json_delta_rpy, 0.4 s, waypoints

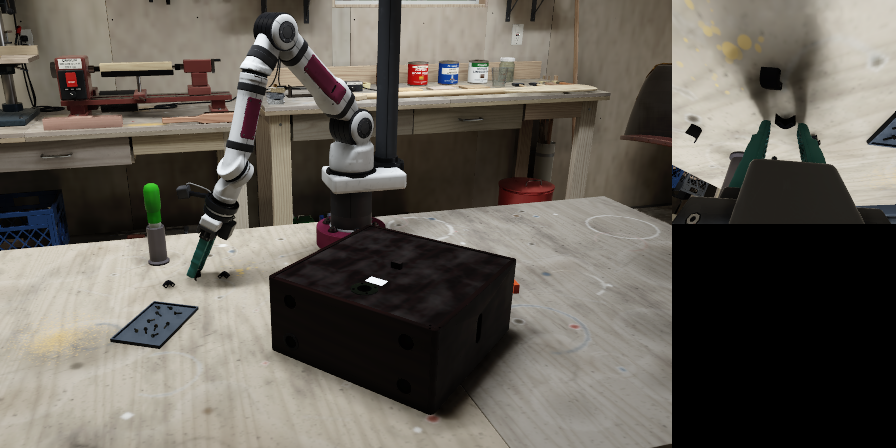R 115 -377 26, -18 -38 -91, 90 -43 0, 32. Camera 1333 -389 553, -91 24 -34, 26 97 0

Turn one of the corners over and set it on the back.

{"arm": {"position": {"x": 1.0, "y": -0.4, "z": -2.3}}}
